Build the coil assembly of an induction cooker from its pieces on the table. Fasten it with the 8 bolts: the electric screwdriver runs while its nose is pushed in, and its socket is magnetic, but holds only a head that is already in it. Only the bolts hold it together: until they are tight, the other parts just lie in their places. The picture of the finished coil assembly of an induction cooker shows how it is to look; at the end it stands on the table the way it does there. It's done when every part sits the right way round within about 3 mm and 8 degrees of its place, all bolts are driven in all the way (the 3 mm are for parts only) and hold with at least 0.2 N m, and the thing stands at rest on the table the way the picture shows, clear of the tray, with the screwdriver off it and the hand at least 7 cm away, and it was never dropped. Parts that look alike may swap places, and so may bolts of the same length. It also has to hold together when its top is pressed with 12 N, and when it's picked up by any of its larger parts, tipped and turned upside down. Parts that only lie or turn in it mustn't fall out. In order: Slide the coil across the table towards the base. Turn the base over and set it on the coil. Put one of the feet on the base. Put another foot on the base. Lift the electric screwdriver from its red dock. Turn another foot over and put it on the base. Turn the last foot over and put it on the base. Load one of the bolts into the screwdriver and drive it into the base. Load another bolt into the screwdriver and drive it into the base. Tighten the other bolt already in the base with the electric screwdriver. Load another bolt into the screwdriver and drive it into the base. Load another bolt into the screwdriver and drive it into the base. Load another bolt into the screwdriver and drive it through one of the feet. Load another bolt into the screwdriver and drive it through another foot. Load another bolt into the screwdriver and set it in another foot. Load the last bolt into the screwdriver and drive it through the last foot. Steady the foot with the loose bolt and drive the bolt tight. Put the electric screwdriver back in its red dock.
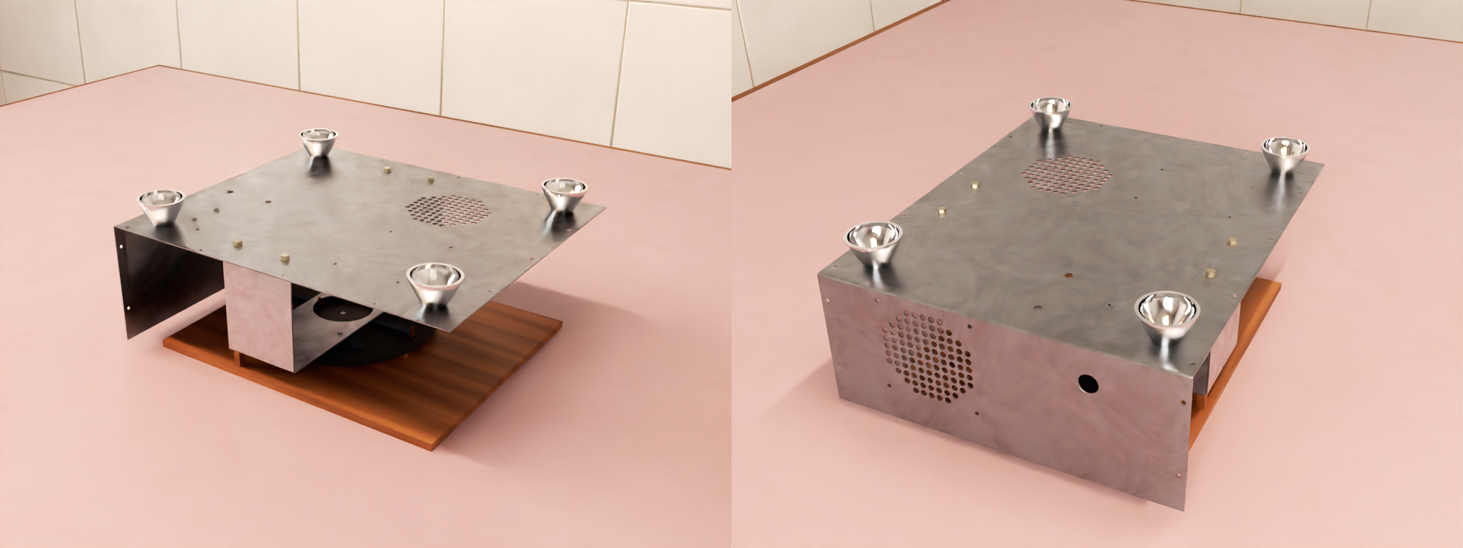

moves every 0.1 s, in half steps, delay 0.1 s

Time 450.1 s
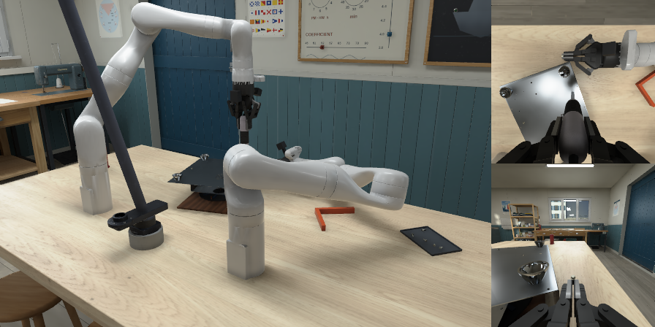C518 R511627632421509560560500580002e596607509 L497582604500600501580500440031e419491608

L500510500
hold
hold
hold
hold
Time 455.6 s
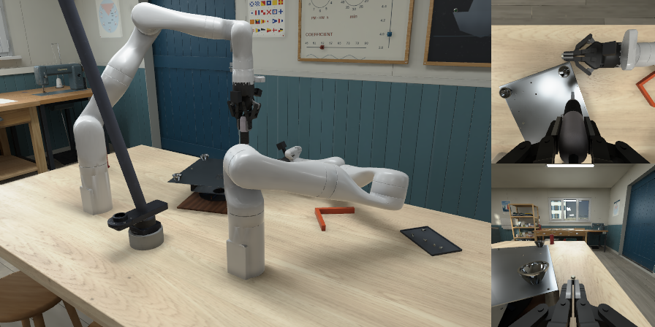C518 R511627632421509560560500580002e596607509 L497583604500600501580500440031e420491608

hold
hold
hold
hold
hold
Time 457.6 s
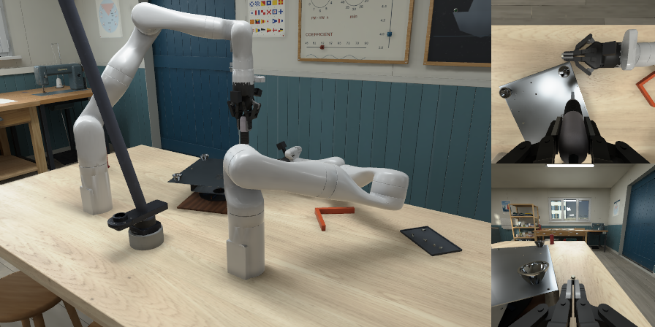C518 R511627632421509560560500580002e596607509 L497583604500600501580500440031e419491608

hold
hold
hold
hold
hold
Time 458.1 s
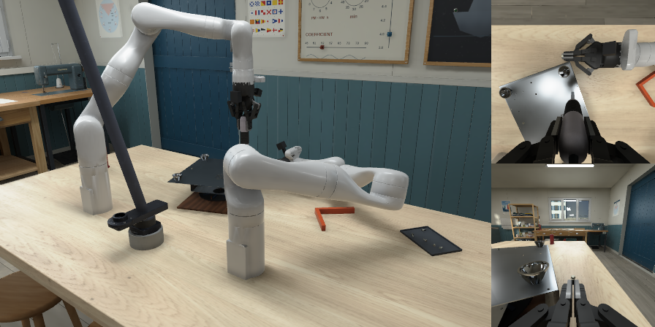C518 R511627632421509560560500580002e596607509 L497583604500600501580500440031e419491608

hold
hold
hold
hold
hold
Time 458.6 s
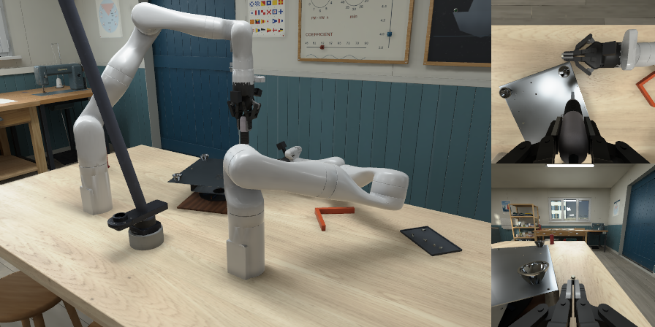C518 R511627632421509560560500580002e596607509 L497583604500600501580500440031e419491608

hold
hold
hold
hold
hold
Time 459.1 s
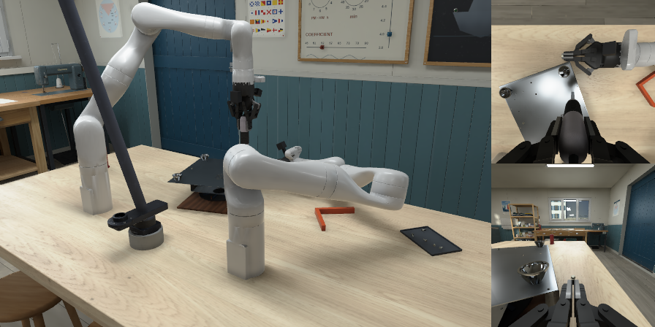C518 R511627632421509560560500580002e596607509 L497583604500600501580500440031e419491608

hold
L500510500
L500504500
L500498500
L500496500
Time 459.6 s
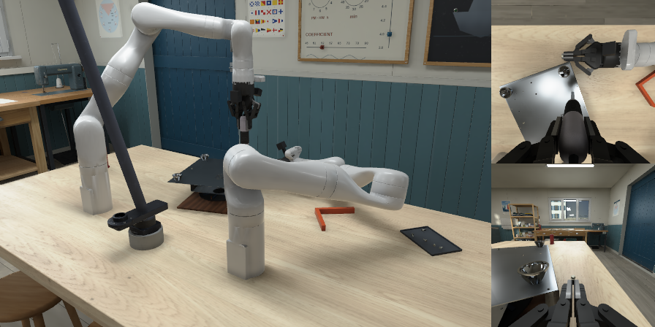C518 R511627632421509560560500580002e596607509 L497582604500600501580500439031e419491608

L500496500
L500496500
hold
L500500500
L500504500
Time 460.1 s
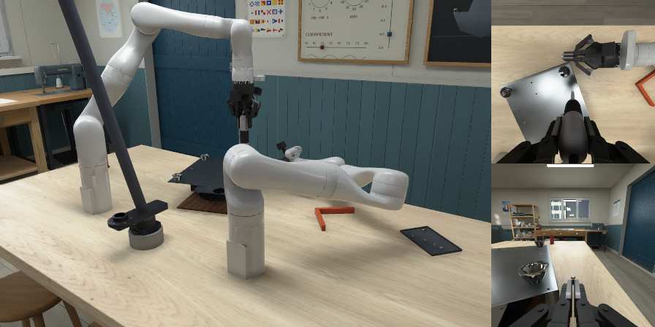C518 R511627632421509560560500580002e596607509 L497582604500600501580500439031e419491608

L500508500
L500512500
hold
hold
hold
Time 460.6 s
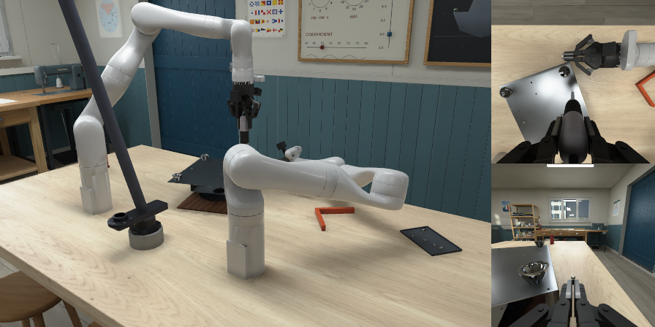C518 R511627632421509560560500580002e596607509 L497582604500600500580500440031e419491608

hold
hold
hold
hold
hold
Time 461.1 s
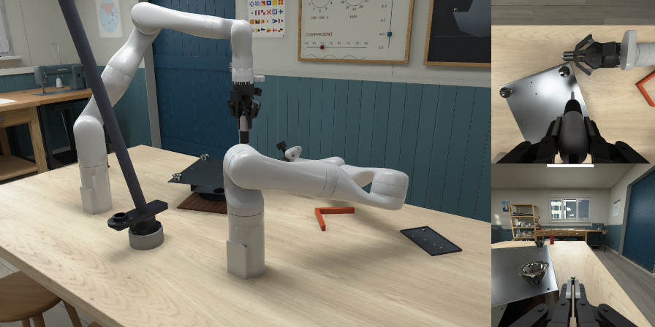C518 R511627632421509560560500580002e596607509 L497582604500600501580500440031e419491608

hold
hold
hold
hold
hold
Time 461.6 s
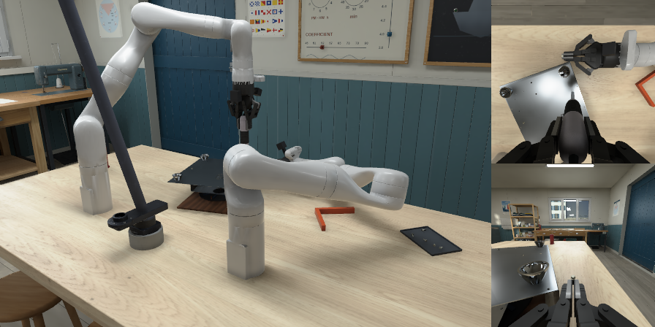C518 R511627632421509560560500580002e596607509 L497582604500600501580500440031e419491608

hold
hold
hold
hold
hold
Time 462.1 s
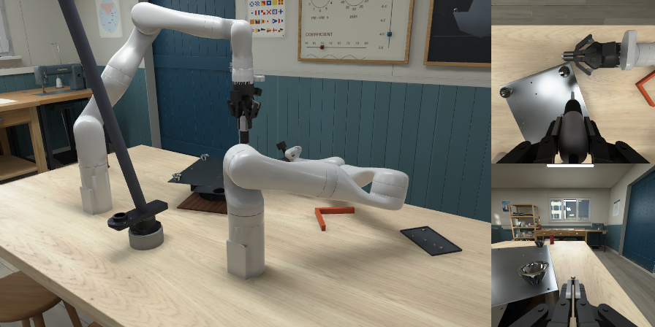C518 R511627632421509560560500580002e596607509 L497582604500600501580500440031e419491608

hold
hold
hold
hold
hold
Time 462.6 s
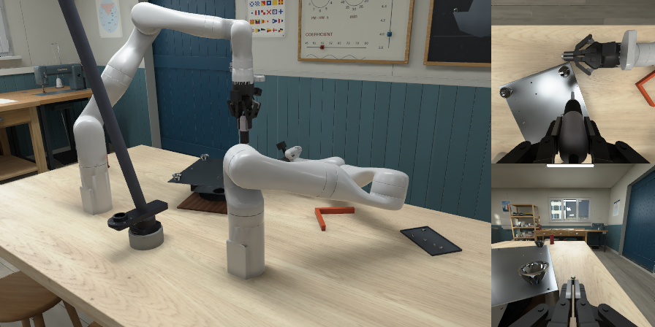C518 R511627632421509560560500580002e596607509 L497582604500600501580500440031e419491608

hold
hold
hold
hold
hold
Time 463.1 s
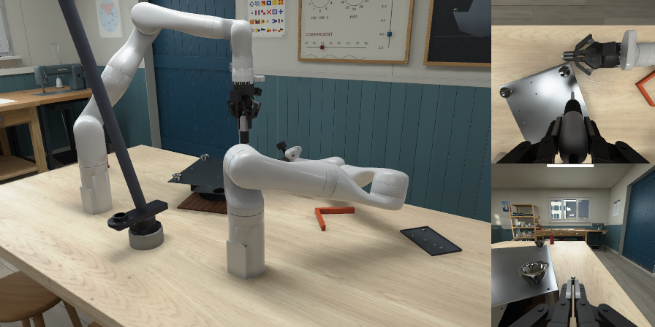C518 R511627632421509560560500580002e596607509 L497582604500600501580500440031e419491608

hold
hold
hold
hold
hold
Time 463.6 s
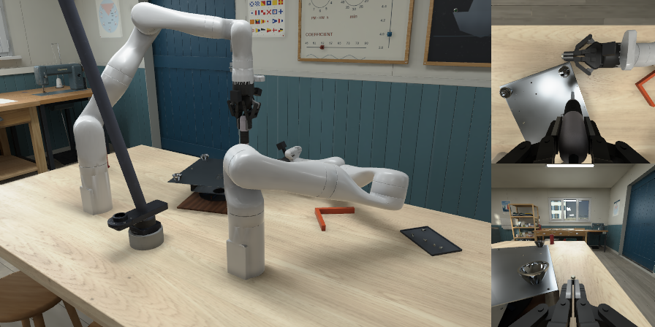C518 R511627632421509560560500580002e596607509 L497582604500600501580500440031e419491608

hold
hold
hold
hold
hold
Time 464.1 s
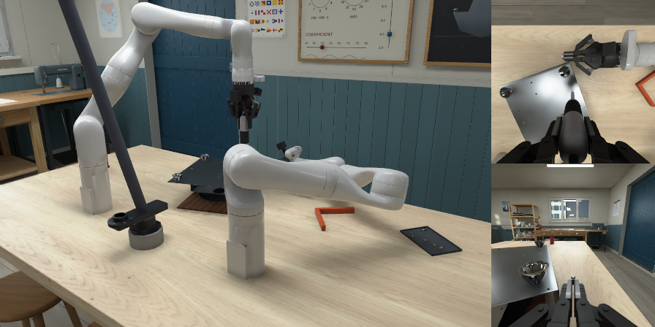C518 R511627632421509560560500580002e596607509 L497582604500600501580500440031e419491608

hold
hold
hold
hold
hold
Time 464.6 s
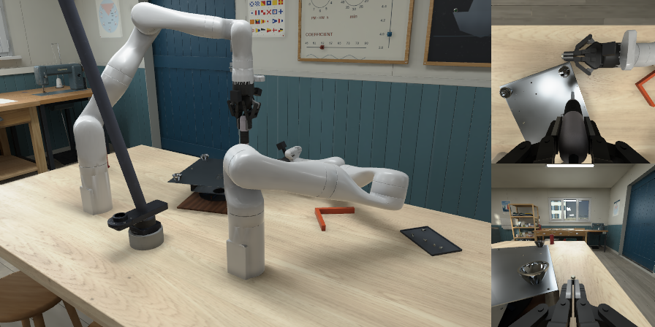C518 R511627632421509560560500580002e596607509 L497582604500600501580500440031e419491608

hold
hold
hold
hold
hold
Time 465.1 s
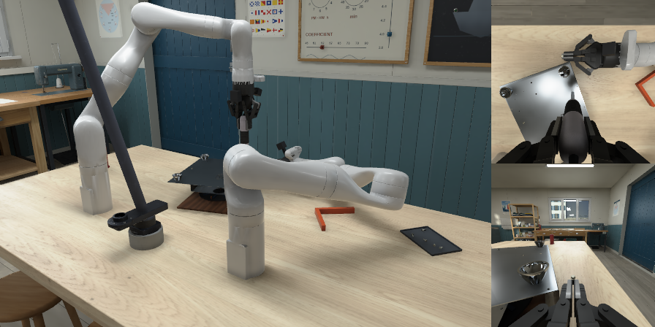C518 R511627632421509560560500580002e596607509 L497582604500600501580500440031e419491608

hold
hold
R501500502 L500506500
R502500503
R508500504 L500500500
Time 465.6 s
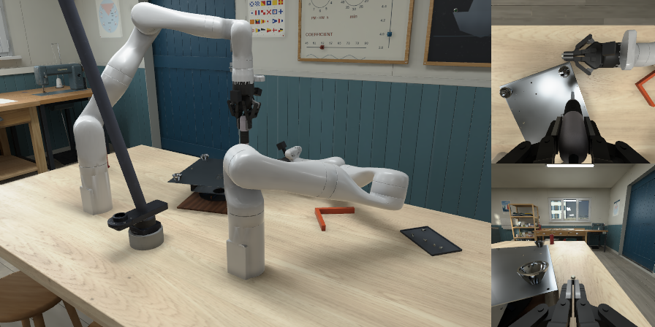C518 R511627632421509560560500580002e596607509 L497582604500600501580500440031e419491608

R514498502 L502496499
R528494497 L502486499
R536490489 L500474500
R545482480 L491462501
R545472470 L480466502
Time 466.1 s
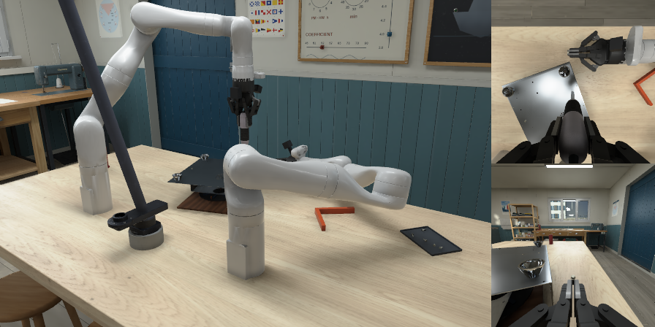C518 R519625630421509560560500580002e597605506 L497577604500600500580500439031e418490607

R546462462 L461476504
R539454455 L439480505
R528448450 L423488509
R521448448 L415498510
R505452439 L411502510
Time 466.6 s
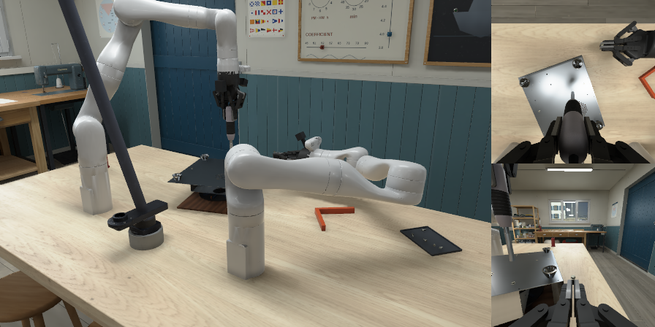C518 R528613618421509560561500580002e602595492 L480574606501600501580500439031e402482605

R495458435 L408502510
R479466431 L407502511
R469470426 L409504511
R465472424 L417502508
R469474426 L426498507
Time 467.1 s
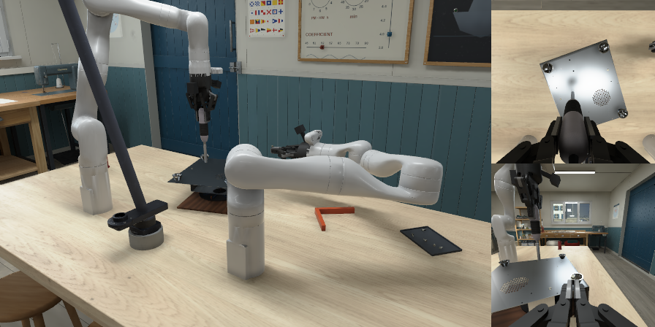C518 R523603599421509560561500579002e603588474 L456575608501600500580500439031e381475596

R471476432 L446496504
R475478442 L465498503
R482484459 L483498500500500503500
R487490472 L493498500
R492494486
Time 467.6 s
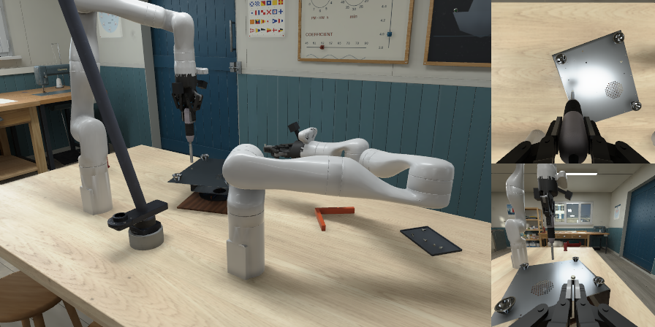C518 R517599586421509560561500580002e601584462 L448575609500600500580500440031e374474591

hold
hold
hold
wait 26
L500500500
L500502500
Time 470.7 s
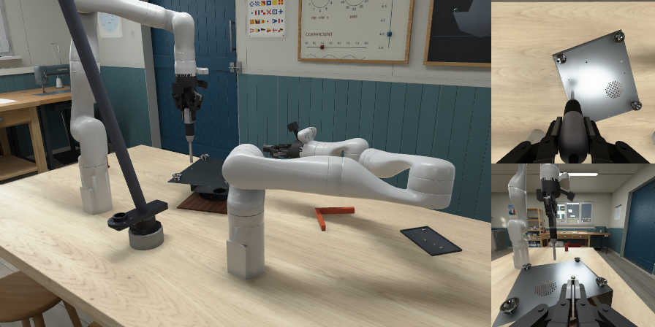C518 R516598585421509560560500580002e601584461 L448575609500600500580500439031e374474591

L500508500
L501512502
L500514500
L500512500
L500510500
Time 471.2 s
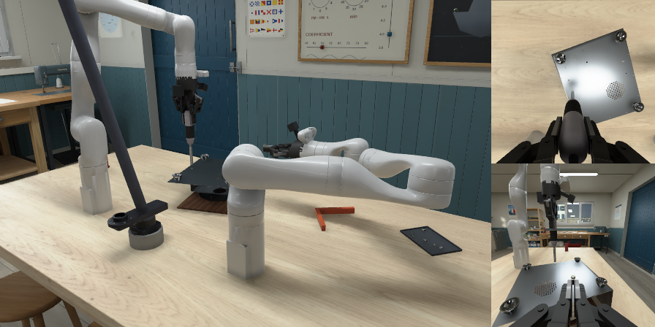C518 R516598585421509560560500580002e601584461 L448578609500600500580500439031e375474592

L500506500
L500504500
L501502502
L498500501
L497500500
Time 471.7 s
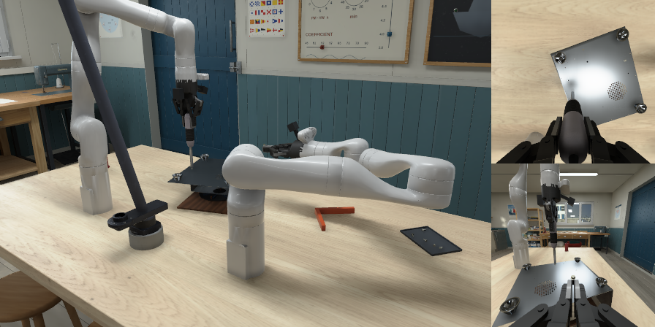C518 R516598585421509560560500580002e601584461 L448580609500600500580500439031e375474593

hold
L500500497
L503498498
L504500499
L502500503
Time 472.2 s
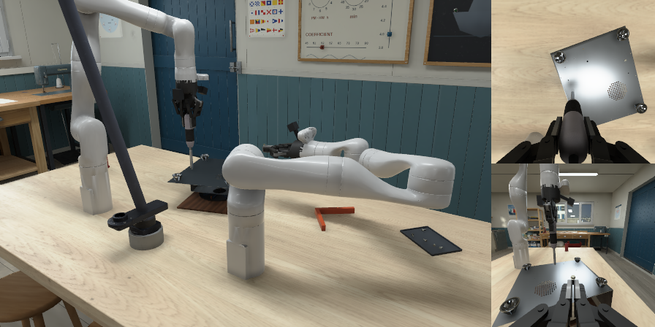C518 R516598585421509560560500580002e601584461 L448580609500600500580500439031e376474593

L498500504
L497500502
L496500498
hold
L500500497
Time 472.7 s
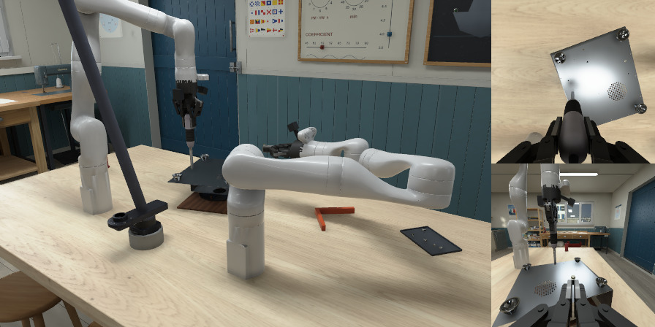C518 R516598585421509560560500580002e601584461 L448581609500600500580500440031e375474592

L502500499
L503500500
L501502502
L500502503
hold
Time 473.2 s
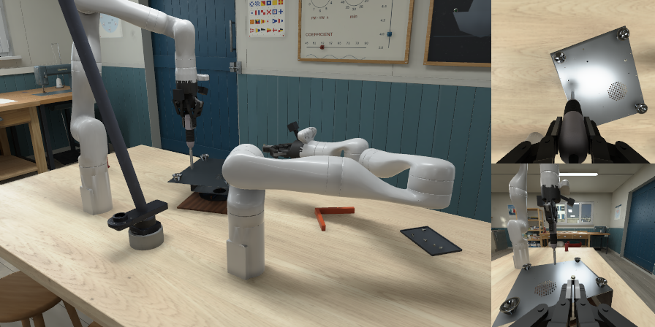C518 R516598585421509560560500580002e601584461 L448581609500600500579500439031e376474593

L497500500
L499502498
L499506498
L500510500
L500512500
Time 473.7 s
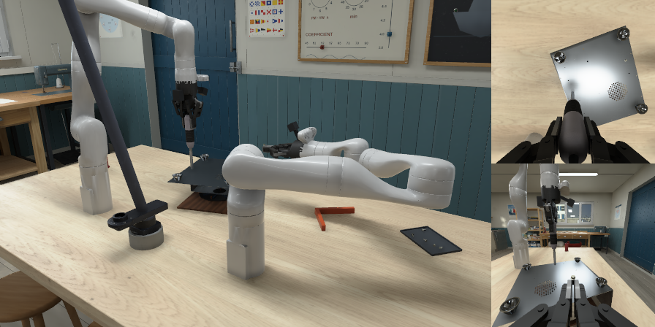C518 R516598585421509560560500580002e601584461 L448582609500600500580500439031e376474593

hold
hold
hold
hold
L500508500
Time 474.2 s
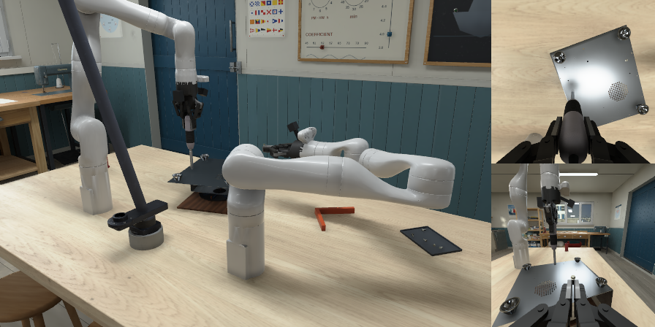C518 R516598585421509560560500580002e601584461 L448582609500600500580500439031e376474593

hold
hold
L500508500
hold
hold
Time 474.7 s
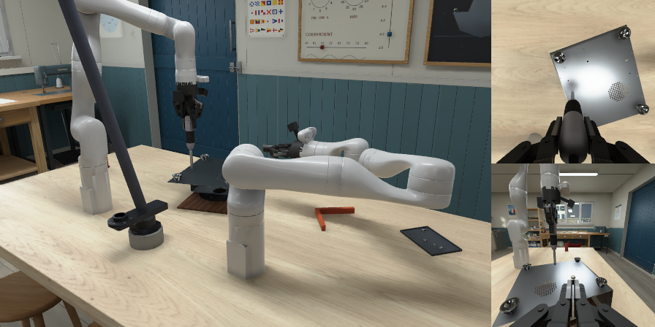C518 R516598585421509560560500580002e601584461 L448582609500600500580500439031e376474593

hold
hold
hold
hold
hold
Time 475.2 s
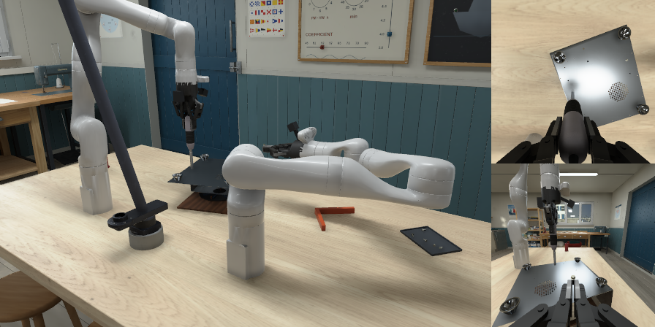C518 R516598585421509560560500580002e601584461 L448582609500600500580500439031e376474593

hold
L500508500
hold
hold
hold
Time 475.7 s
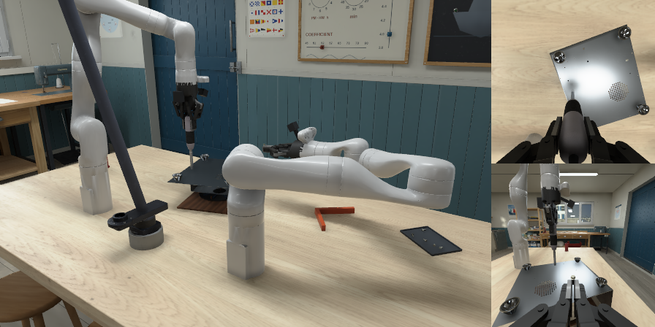C518 R516598585421509560560500580002e601584461 L448582609500600500580500439031e376474593

L500508500
hold
hold
hold
hold
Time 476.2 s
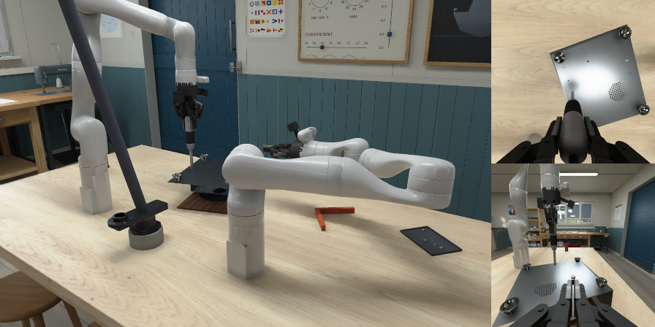C518 R516598585421509560560500580002e601584461 L448582609500600500580500439031e376474593

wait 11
R494502505 L500506500
R484502512 L500504500
R465506523 L499498498
R451510535 L499492498
R436514549 L499484498
R428516557 L502472499
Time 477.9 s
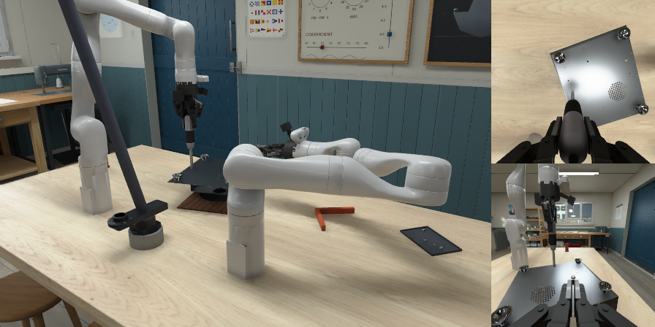C518 R508600591420509560560500580002e603586474 L448582609500600500580500439031e375474592

R427516556 L509456499
R439514549 L516448498
R454510536 L532440494
R468506524 L547436490
R485504513 L563434484
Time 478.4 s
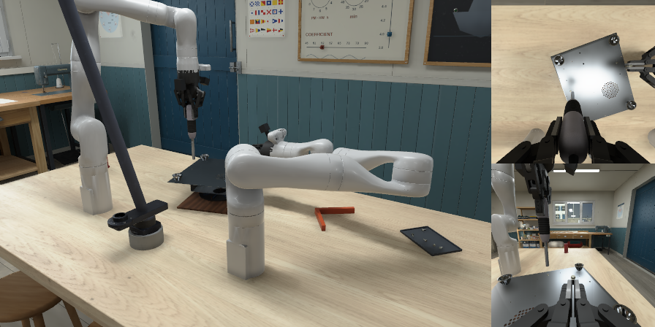C518 R492603604420509560560500580002e602590493 L454567607500600500580500440031e377475594

L576436482
L584444479e575520542
L588458481
L583474482
R500500500 L572488487
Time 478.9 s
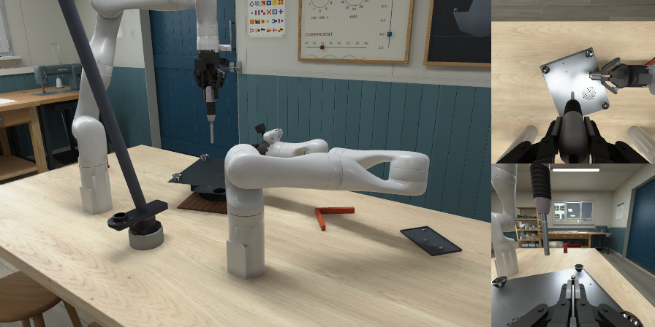C518 R491604605421509560560500580002e602590494 L475554603499600500580501440031e397480603

L556498496
L540506503
L527510507
L519510509
L512506506
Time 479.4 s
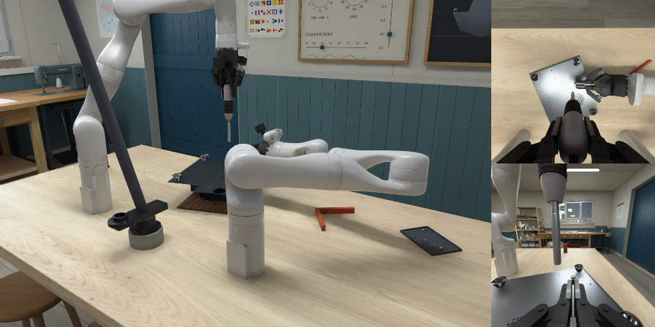C518 R491604605421509560560500580002e602590494 L485555603500600500580500439031e408484605

L508504504
L506500501
hold
L500498500
hold
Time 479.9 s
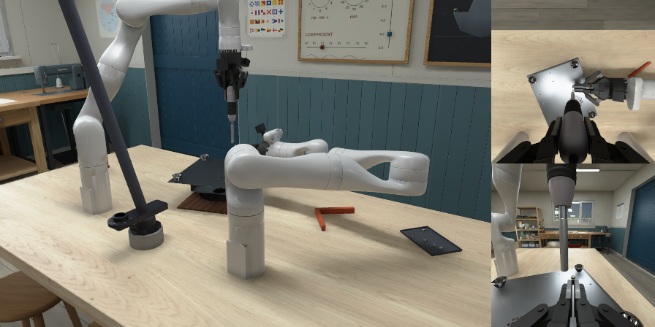C518 R491604605421509560560500580002e602590494 L487556604500600500580500439031e409485605

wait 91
L501500502
L505502504
L507504507
L511506509
L509506509
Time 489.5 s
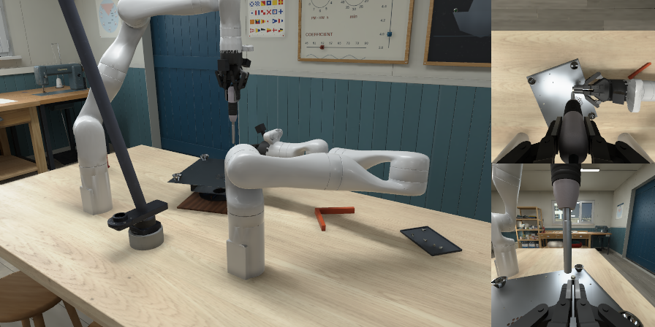C518 R491604605421509560560500580002e602590494 L488557605500600500580500439031e410486606

L505506506
R500498500 L501502502
L500500500
L500500500
hold
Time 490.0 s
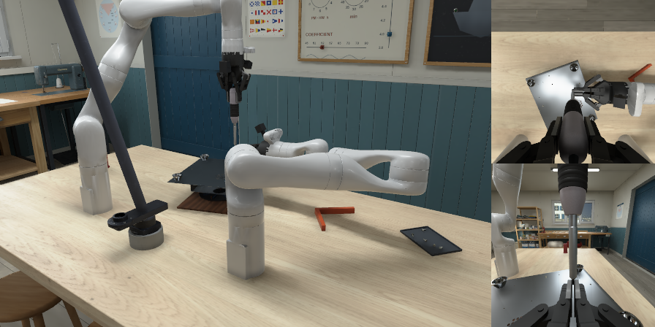C518 R491604605421509560560500580002e602590494 L489558606500600500580500439031e411486606

hold
L498502501
L500502500
hold
L502500499
hold
L501502502
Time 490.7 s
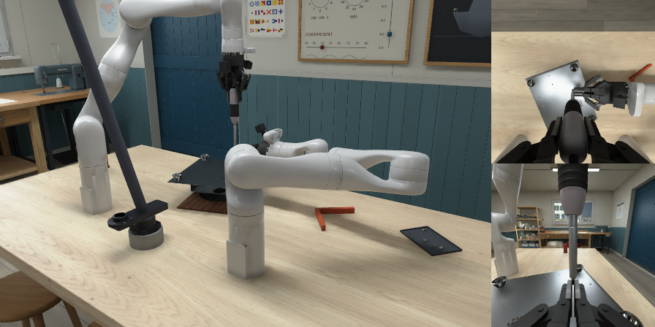C518 R491604605421509560560500580002e602590494 L489558606500600500580500440031e411486606

hold
L500504500
L500506500
L499508498
L500508500
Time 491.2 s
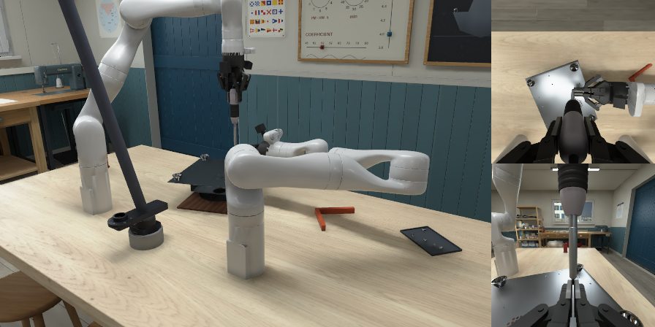C518 R491604605421509560560500580002e602590494 L489559606500600500580500440031e411486606

L500510500
L502510499
L502510499
hold
L500504500
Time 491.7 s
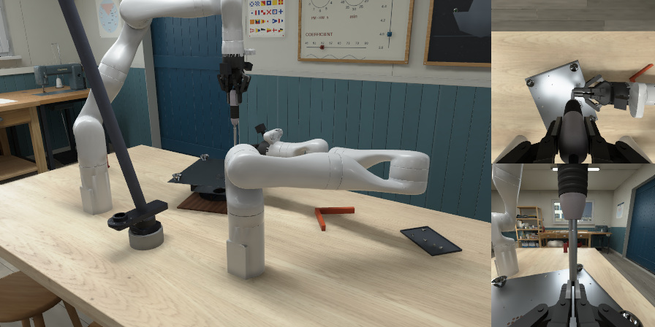C518 R491604605421510560560500580002e602590494 L489560606499600500580501440031e411486606

L500500500
L500498500
hold
hold
hold
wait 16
